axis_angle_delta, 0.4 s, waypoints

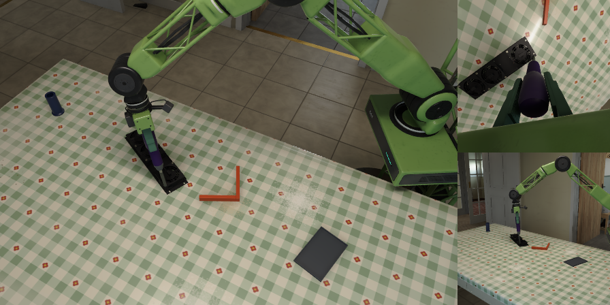R 945 138 192, -12 21 -97, -25 94 23, 37. Base. Camera 755 890 1084, -3 -62 -78, -100 5 0

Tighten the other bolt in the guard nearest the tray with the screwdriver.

position: 1.9 -2.8 -0.8; rotation: 0.83 0.55 -0.01 9.1; gripper: 2.7
base: 0.0 0.0 0.0
